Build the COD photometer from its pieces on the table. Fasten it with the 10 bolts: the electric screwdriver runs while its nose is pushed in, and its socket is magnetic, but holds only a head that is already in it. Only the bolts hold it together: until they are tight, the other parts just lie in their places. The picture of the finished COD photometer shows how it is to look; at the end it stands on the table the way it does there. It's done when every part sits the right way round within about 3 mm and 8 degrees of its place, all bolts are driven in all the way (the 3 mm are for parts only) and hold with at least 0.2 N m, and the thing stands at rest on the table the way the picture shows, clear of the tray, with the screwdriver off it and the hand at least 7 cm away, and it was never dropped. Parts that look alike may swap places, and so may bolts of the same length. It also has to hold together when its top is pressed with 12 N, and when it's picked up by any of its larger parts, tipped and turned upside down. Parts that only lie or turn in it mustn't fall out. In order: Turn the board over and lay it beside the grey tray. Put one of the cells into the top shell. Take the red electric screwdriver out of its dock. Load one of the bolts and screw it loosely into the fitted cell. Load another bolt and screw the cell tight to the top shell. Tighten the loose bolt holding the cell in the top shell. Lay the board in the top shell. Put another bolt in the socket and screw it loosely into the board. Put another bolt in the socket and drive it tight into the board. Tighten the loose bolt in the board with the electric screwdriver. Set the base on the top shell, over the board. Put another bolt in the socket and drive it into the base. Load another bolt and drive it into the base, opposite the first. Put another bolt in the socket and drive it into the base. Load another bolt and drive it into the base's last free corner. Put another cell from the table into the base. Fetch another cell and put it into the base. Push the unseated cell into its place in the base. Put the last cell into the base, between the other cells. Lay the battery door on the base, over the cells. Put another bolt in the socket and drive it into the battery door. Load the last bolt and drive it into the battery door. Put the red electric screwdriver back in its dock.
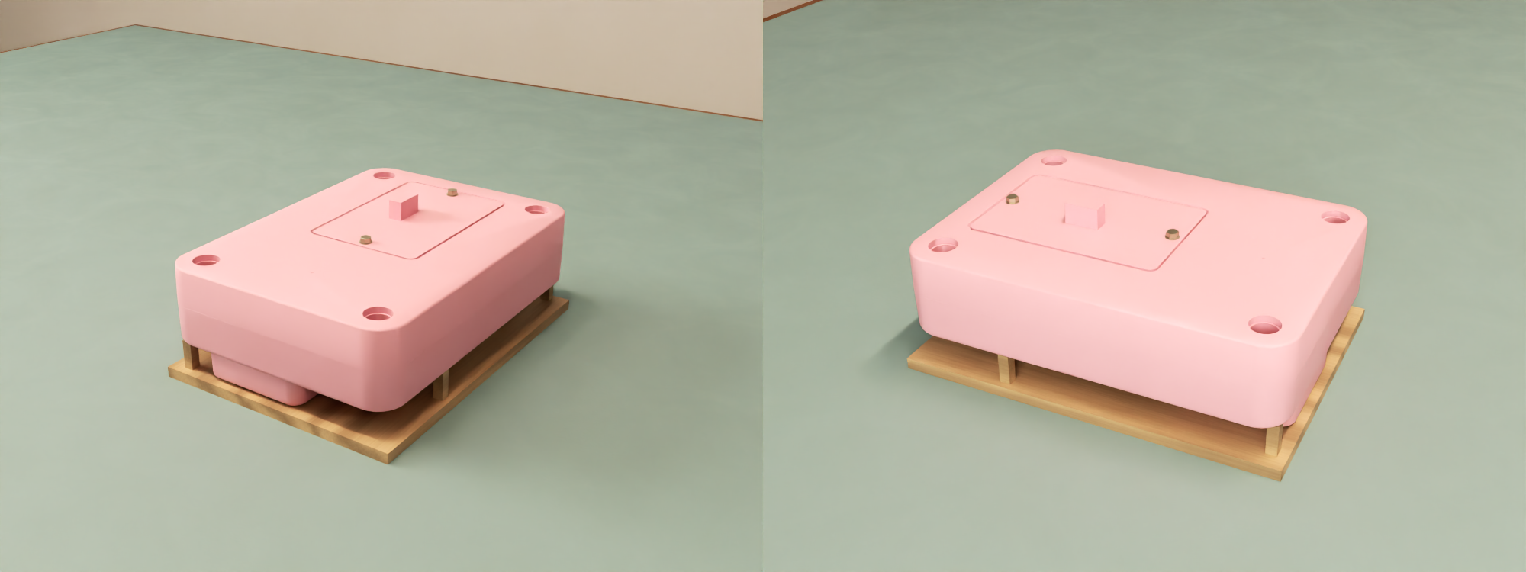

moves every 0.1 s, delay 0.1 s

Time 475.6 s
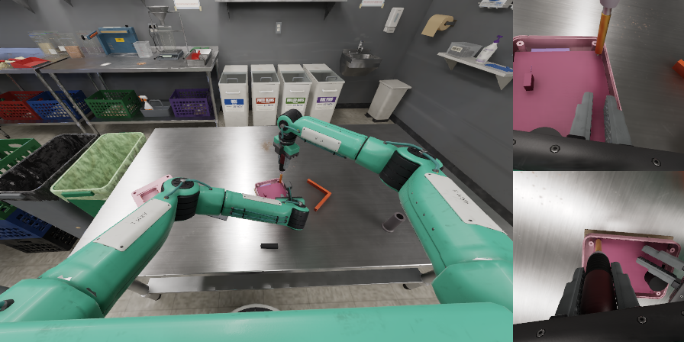C546 R530638392499600499553500415030e597580327 L532666371497559581600501503014e447602321

hold
hold
hold
hold
hold
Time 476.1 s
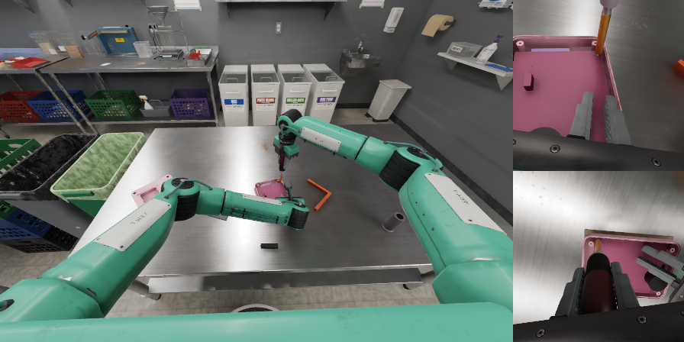C546 R530638392499600499553500415030e597580327 L532666371497559581600501503014e447602321

hold
hold
hold
hold
hold
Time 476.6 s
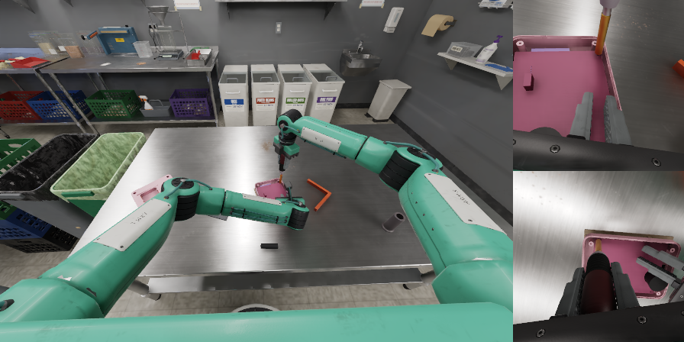C546 R530638392499600499553500415030e597580327 L532666371497559581600501503014e447602321

hold
hold
hold
hold
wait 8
R500501499 L499501499
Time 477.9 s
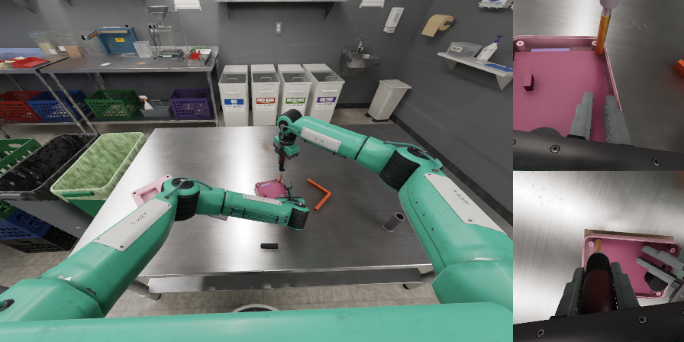C546 R530638392499600499553500415030e597580327 L532666371497559581600501503014e447602321

R500499499 L500504499
R500498499 L500504499
L500502499
R500498500
R499496500
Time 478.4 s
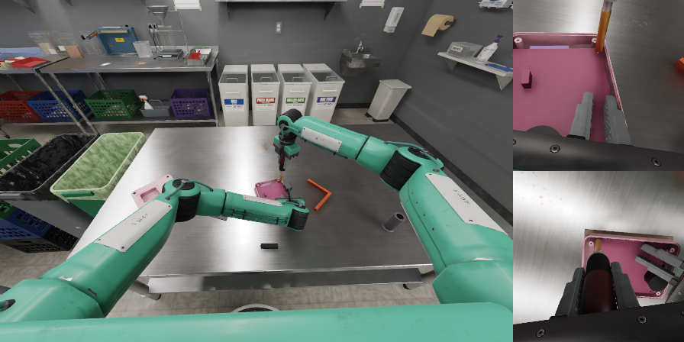C546 R530637392499600499553500415030e597580327 L533667371497559581600500503014e447603321

R499493500
R499489499
R499486498
R499487497
R499491498
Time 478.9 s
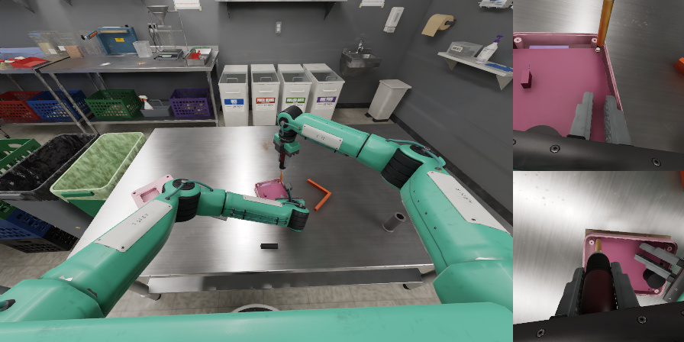C546 R530633392499600500553500415030e597578327 L533667371497559581600500503014e447603321

R499495498
hold
R499498499
hold
hold
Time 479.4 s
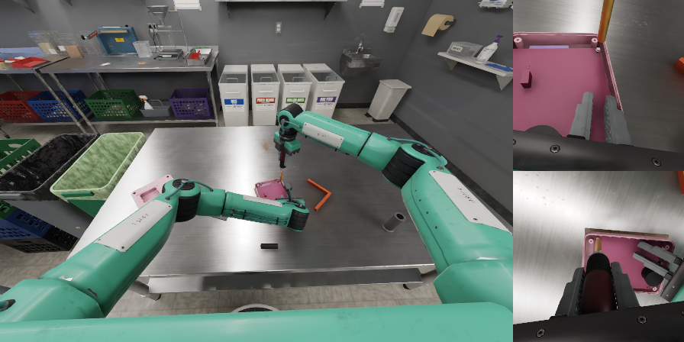C546 R530632392499600499553500415030e597577327 L533667371497559581600500503014e447603321

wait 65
R499492499 L499494497
R500482499 L499484493
R500473499 L497474491499499499500
R499468497 L493470490498498498503
R499470496 L483476492496496495500
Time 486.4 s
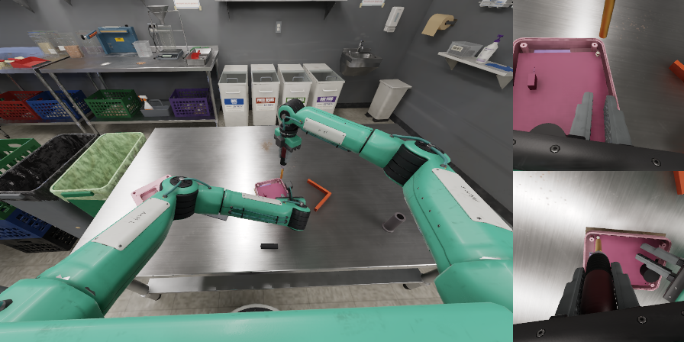C546 R530625392499600500553500415030e598573327 L532660368497560580600500504014e444599322

R499474498 L472487495492493491495e467495503
R498483499 L463497498489491489500
L461501498488490488500
R499497499 L460504498488489489500
L461505498489488489500
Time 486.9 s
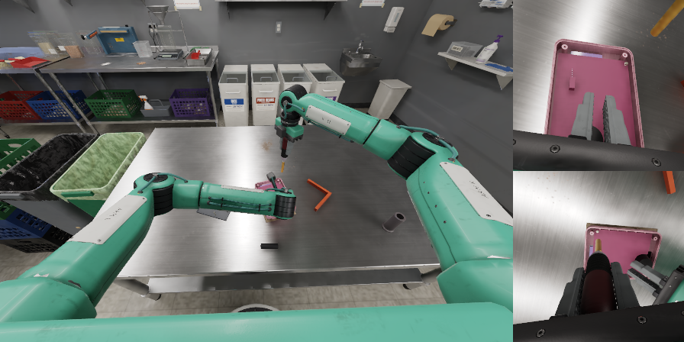C546 R530617391499600499553500415030e598570328 L516656366498573569597485519012e424600321

L461506498489487490500
L461507497488487490503
L462507497488487491500
L463506498488487492497
L464507498488487492500
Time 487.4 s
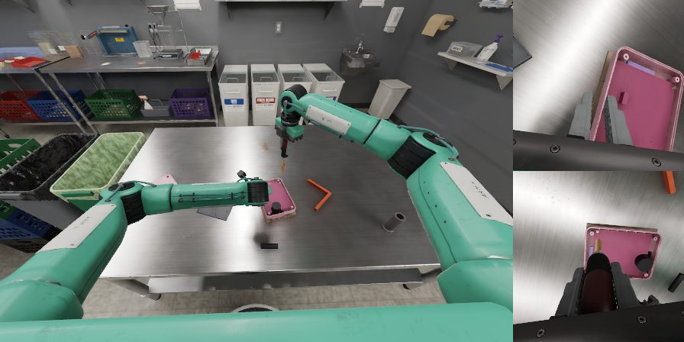C546 R530616391499600499553500415030e598570328 L496660365498586551586475545015e406603315

L463509498488486493500
L461510498488486494500
L461510499488485494500
L463509499489485494500
L464509498488485495500
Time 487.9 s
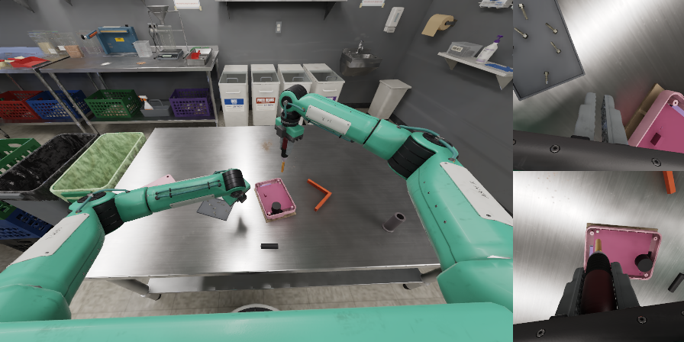C546 R530616391499600499553500415030e599570328 L477665365499595531567478571008e392605307

L463510498488485496500
L462511498488485497500e484498491
L461511498488485498500
L462509499489486498500
L469507498490488499500
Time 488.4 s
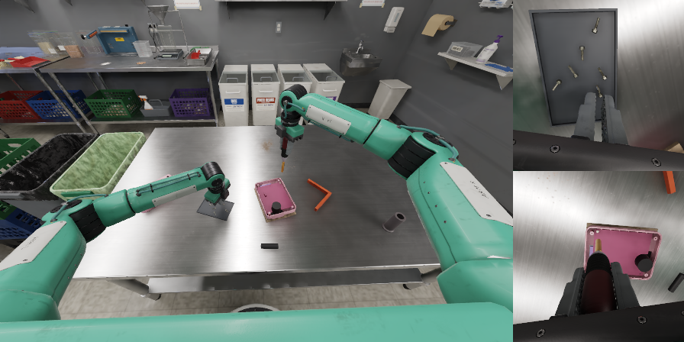C546 R530616391499600499553500415030e599570328 L457670364499600509544492589008e383604302

L476505499493490499500
L486503500496494500500
L494501500
hold
L501498499500500500500
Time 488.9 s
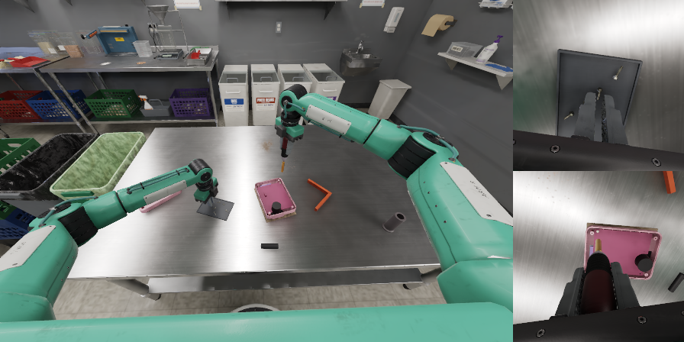C546 R530616391499600499553500415030e599570328 L448673364500600500533500594008e382604300

hold
L500499499
hold
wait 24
L501502499
L502505498
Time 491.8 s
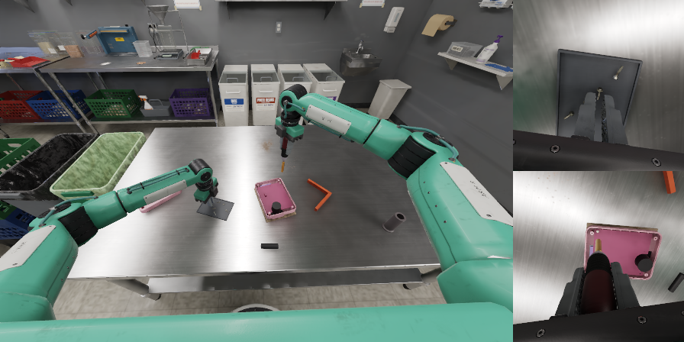C546 R530616391499600499553500415030e599570328 L448673364500600500533500594008e382604300

L502508498
L502508499
L501506499
hold
hold
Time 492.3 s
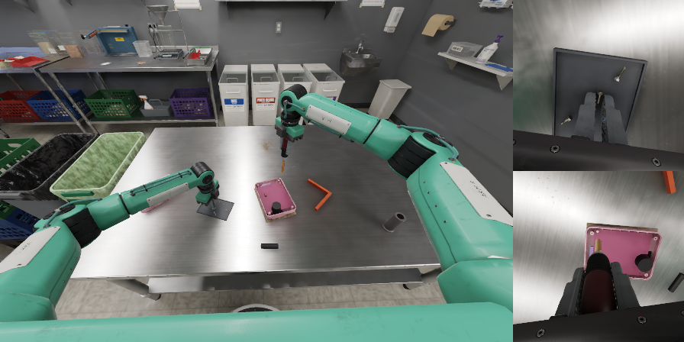C546 R530616391499600499553500415030e599570328 L449677364500600500533500594008e383606300

L500499499500499500491
hold
hold
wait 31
L500491499500501500500
L501481499501502500500
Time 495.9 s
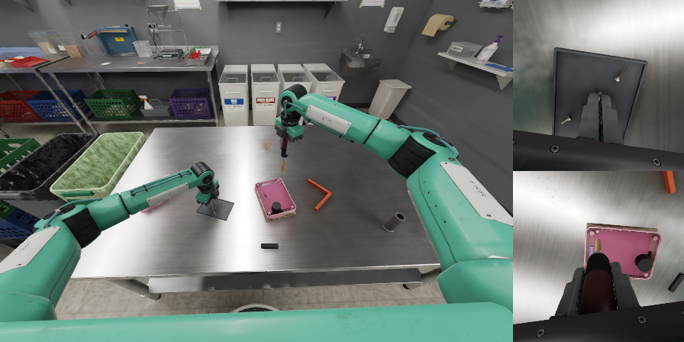C546 R530616391499600499553500415030e599570328 L449676364500600500532500595002e383605300

L506477498508508499500
L514483497516516499500
L519488496522522499500
L521490497524524500500
R494497496 L521490497526525502500
